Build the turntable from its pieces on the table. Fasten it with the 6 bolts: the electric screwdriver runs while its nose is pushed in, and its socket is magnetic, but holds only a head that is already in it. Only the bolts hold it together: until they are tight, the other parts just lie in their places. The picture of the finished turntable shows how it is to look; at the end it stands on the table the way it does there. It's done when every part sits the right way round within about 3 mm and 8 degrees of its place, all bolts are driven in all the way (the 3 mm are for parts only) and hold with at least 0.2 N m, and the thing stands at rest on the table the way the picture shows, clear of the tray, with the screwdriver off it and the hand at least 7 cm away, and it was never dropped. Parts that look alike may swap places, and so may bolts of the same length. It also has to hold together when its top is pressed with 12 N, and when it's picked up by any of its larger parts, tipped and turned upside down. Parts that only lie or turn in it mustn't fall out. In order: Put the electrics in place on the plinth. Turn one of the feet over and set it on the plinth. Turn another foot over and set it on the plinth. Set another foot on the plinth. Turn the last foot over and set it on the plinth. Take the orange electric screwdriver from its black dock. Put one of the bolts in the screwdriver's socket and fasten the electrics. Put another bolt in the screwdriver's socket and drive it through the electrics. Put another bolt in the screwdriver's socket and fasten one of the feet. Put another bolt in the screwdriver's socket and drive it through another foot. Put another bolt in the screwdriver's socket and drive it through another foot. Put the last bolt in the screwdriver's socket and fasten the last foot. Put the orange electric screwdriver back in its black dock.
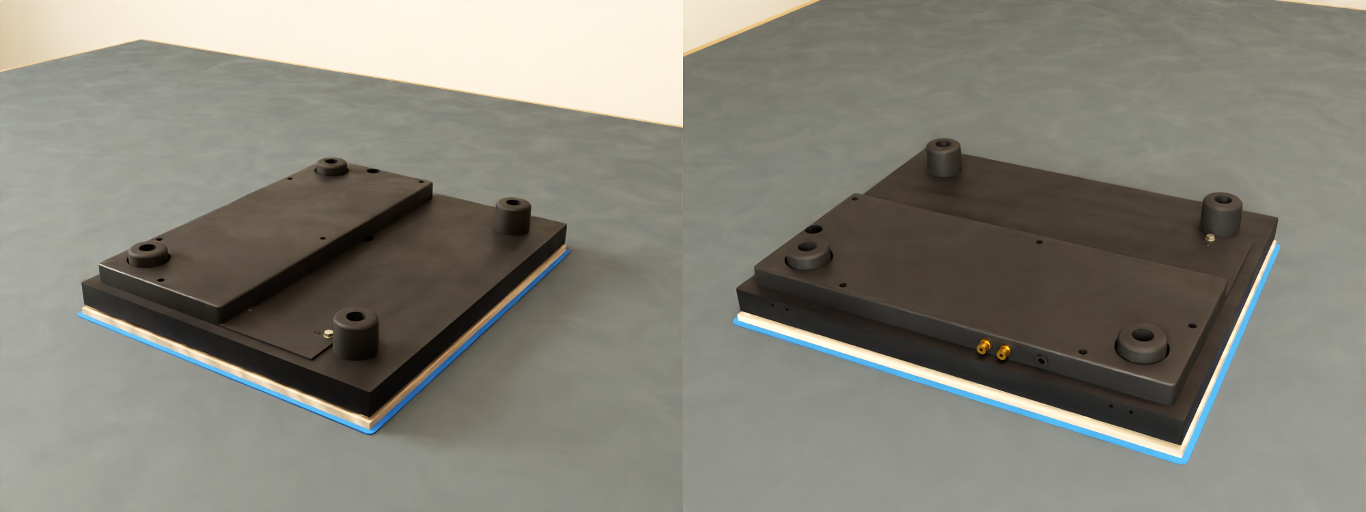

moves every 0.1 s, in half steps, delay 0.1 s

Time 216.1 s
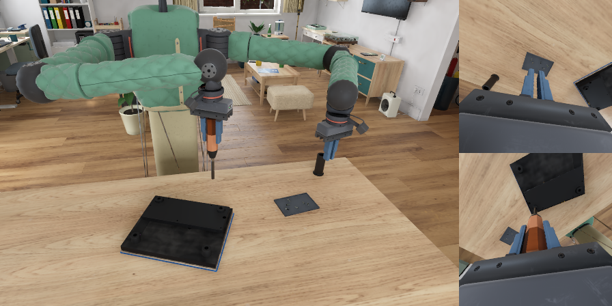C531 R488604442500600499406500535031e363566460 L583628456500600502410500455008e615574579

hold
hold
hold
hold
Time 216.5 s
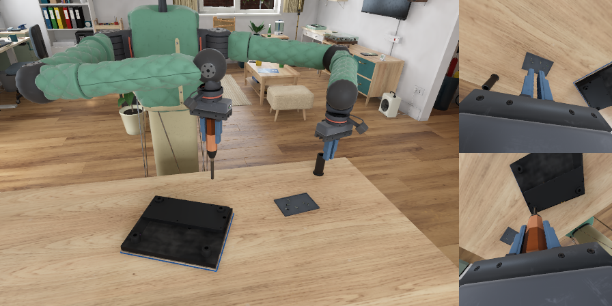C531 R487604442500600499406500535031e363566460 L582628456500600502410500455008e615573579

hold
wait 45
L497498503
L495502504
L494514506500504500500
